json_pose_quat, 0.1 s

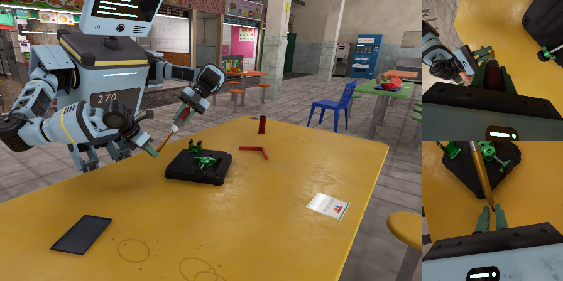R 525 -131 148, 10 60 -80, 98 -17 0, 13. L 544 -13 252, -12 -70 -71, 65 49 -59, 30. Base. Camera 1229 -688 529, -58 74 -35, 78 63 3
{"right": {"position": [0.525, -0.131, 0.148], "rotation": [0.205, -0.726, -0.609, -0.244], "gripper": 0.013}, "left": {"position": [0.544, -0.013, 0.252], "rotation": [0.080, 0.343, 0.858, -0.374], "gripper": 0.030}, "base": [0.000, 0.000, 0.000]}

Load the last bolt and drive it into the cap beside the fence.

{"right": {"position": [0.524, -0.135, 0.153], "rotation": [0.206, -0.726, -0.609, -0.245]}, "left": {"position": [0.544, -0.013, 0.253], "rotation": [0.080, 0.343, 0.858, -0.375], "gripper": 0.001}}
